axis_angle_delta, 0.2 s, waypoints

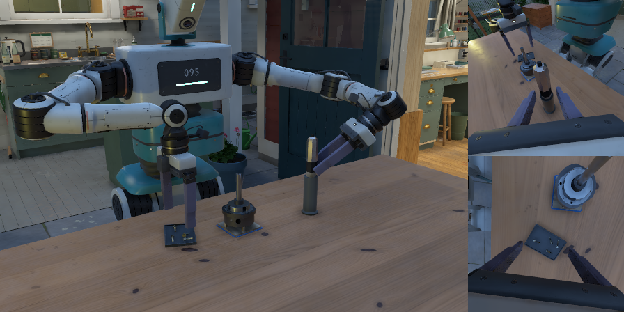R 356 -159 64, 0 0 -100, 100 0 0, 120. L 442 226 139, -39 -66 -64, -86 50 0, 54. Base. Camera 1305 -592 540, -81 51 -30, 54 84 -1

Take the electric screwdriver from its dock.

right position: 0.0 0.0 0.0
left position: -1.1 -1.6 -0.2; rotation: -0.98 -0.03 -0.17 0.2
base: 0.0 0.0 0.0
